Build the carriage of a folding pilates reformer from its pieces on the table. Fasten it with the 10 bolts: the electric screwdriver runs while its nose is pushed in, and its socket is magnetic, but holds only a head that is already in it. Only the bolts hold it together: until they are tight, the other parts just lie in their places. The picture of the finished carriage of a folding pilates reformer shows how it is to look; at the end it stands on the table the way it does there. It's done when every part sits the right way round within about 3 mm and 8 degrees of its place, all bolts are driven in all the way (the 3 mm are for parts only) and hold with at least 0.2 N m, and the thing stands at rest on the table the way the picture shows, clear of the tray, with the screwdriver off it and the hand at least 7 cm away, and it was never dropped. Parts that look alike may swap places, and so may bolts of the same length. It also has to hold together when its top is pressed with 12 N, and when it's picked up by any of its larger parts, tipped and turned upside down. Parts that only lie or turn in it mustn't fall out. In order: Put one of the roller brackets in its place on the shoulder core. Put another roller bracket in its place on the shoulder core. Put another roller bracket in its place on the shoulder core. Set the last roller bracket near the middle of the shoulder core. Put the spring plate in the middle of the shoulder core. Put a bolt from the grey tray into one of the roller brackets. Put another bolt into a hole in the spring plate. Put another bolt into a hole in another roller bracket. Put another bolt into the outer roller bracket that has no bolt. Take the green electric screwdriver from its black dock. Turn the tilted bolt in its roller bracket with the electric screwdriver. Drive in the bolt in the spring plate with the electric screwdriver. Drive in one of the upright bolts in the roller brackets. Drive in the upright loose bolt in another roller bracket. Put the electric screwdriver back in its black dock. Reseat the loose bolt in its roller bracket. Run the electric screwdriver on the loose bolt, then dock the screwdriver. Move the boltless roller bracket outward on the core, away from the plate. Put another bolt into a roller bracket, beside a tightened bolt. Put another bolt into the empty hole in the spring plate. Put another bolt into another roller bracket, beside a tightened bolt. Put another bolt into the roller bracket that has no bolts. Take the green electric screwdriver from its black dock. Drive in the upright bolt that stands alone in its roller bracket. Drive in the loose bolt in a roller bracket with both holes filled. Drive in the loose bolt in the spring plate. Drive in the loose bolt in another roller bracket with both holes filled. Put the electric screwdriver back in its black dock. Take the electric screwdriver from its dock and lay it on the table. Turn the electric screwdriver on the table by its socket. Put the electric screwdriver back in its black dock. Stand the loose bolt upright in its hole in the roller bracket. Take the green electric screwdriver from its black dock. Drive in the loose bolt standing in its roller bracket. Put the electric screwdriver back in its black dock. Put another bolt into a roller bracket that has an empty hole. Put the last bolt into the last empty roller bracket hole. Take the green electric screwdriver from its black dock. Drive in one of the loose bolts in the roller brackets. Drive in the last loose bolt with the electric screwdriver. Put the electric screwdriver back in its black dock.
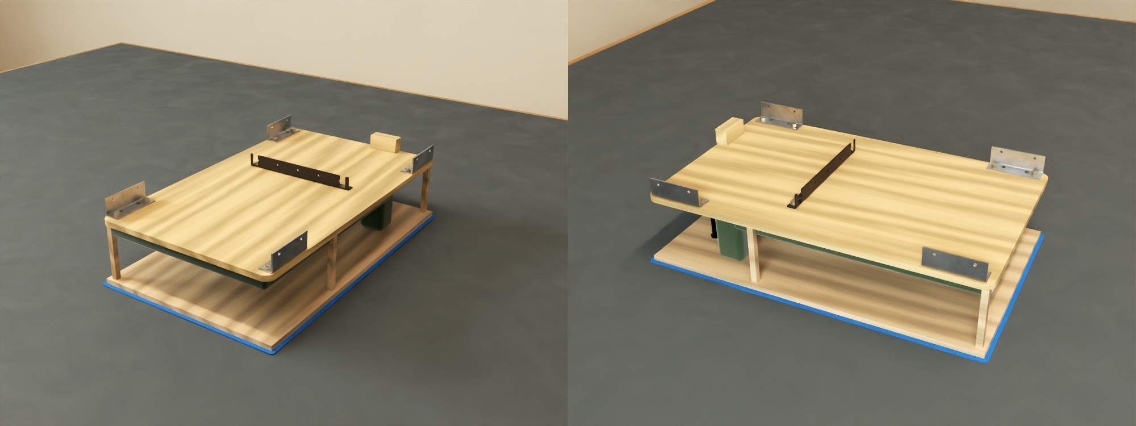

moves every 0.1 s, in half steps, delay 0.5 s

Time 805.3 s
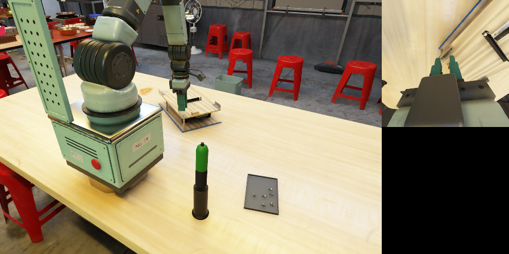C531 R491620482503600494530505595022e477483464

R497502503503536500500
R497502503503536500500
R497500503503538500500
R497500503503536500500
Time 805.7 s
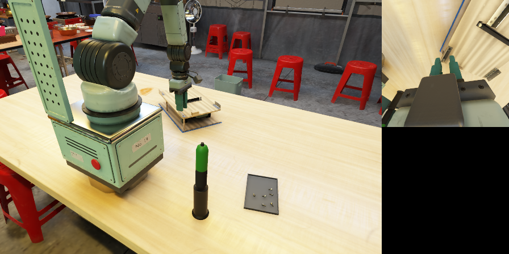C531 R490620482502600496555502584022e476483464

R496500501504536502500
R496500501504534502500
R496502501503528500500
R497506500500520500500
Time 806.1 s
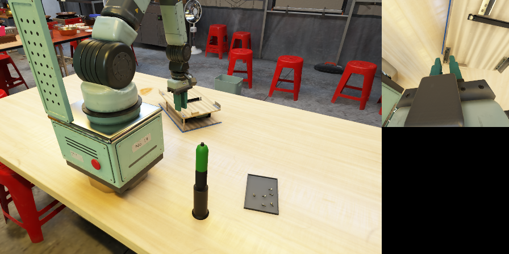C531 R489620482501600498575501566022e475483464

R499508498
R500508500500504500500
hold
hold
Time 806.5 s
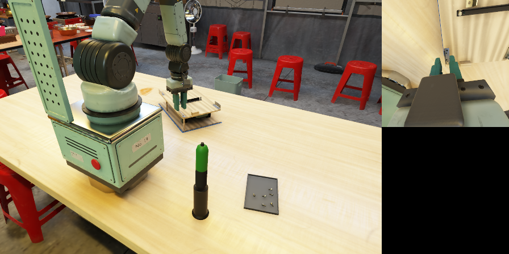C531 R489620483500600500589500546022e475483464

hold
hold
hold
hold
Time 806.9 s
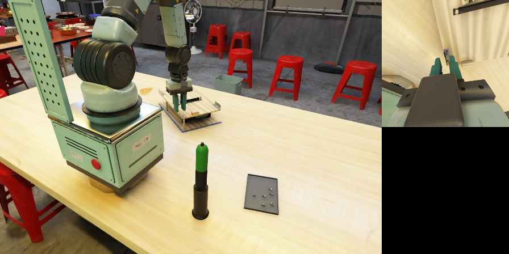C531 R488621483500600500591500542022e476484465

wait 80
R500500500500500500490
R500504500
R500508500
R500512500
R500516500
R500514500
R500510500
hold
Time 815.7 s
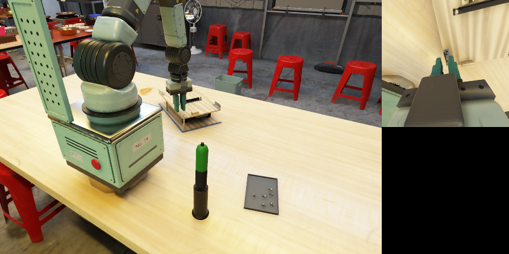C531 R488622483500600500591500542012e476484465

hold
R498500501500500500488
hold
R500500500
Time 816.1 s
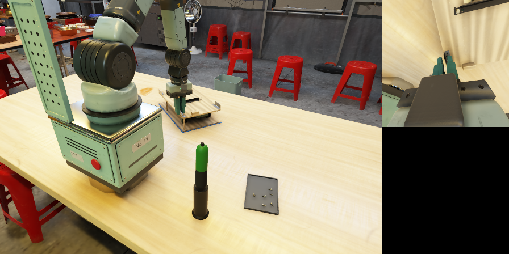C531 R488625483500600500591500542012e477487467

hold
hold
hold
hold
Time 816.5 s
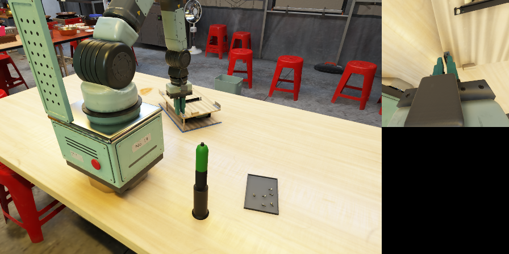C531 R488625483500600500591500542012e477487467

hold
hold
hold
hold
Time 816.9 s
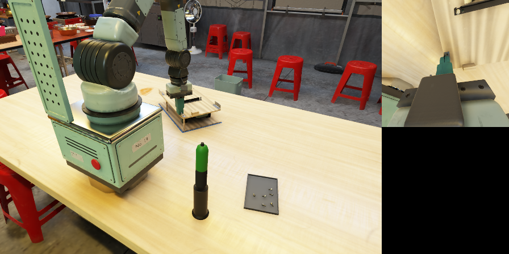C531 R488625483500600500591500542000e477487467

hold
hold
hold
hold
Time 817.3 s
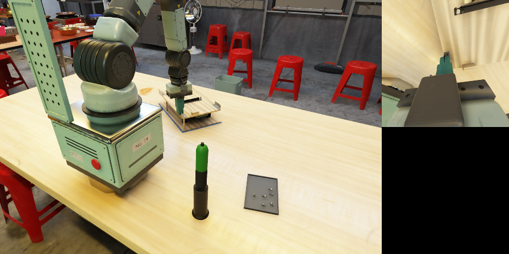C531 R488625483500600500591500542000e477487467

hold
hold
hold
hold
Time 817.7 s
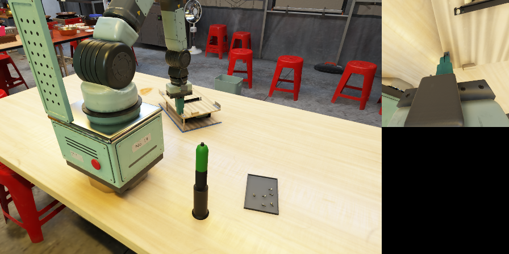C531 R488625483500600500591500542000e477487467

hold
hold
hold
hold
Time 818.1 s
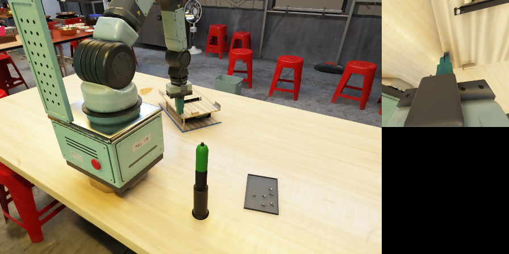C531 R488625483500600500591500542000e477487467

hold
hold
hold
hold
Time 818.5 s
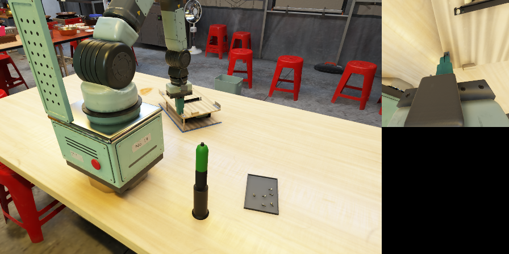C531 R488625483500600500591500542000e477487467

hold
hold
hold
hold
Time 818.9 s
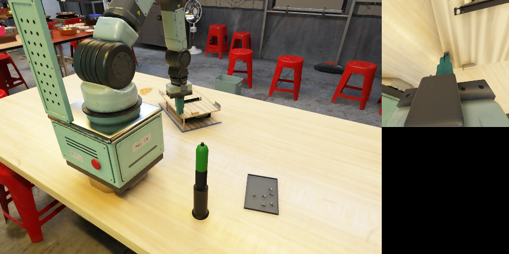C531 R488625483500600500591500542000e477487467

hold
hold
hold
hold
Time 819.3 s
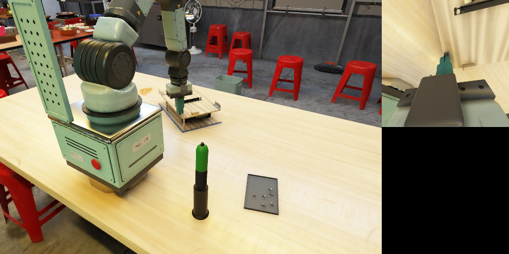C531 R488625483500600500591500542000e477487467

hold
hold
hold
hold
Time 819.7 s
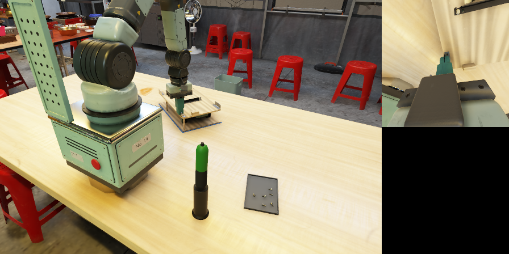C531 R488625483500600500591500542000e477487467

hold
hold
hold
hold
hold
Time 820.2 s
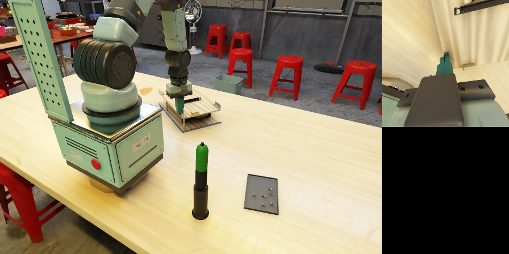C531 R488625483500600500591500542000e477487467

hold
hold
hold
hold
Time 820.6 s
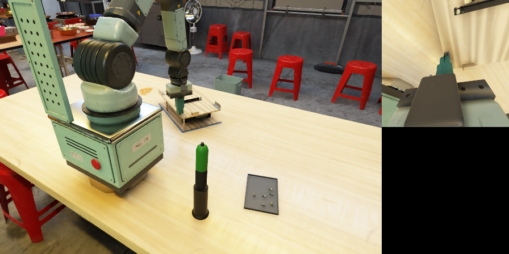C531 R488625483500600500591500542000e477487467

hold
hold
hold
hold
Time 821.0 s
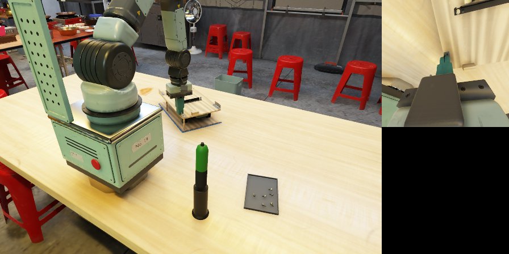C531 R488625483500600500591500542000e477487467

hold
hold
hold
hold
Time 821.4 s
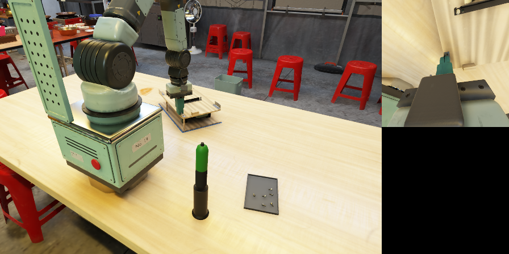C531 R488625483500600500591500542000e477487467

hold
hold
hold
hold
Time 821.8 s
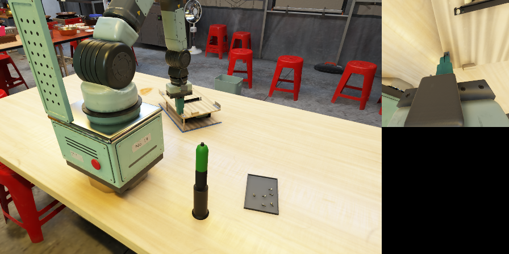C531 R488625483500600500591500542000e477487467

hold
hold
hold
hold
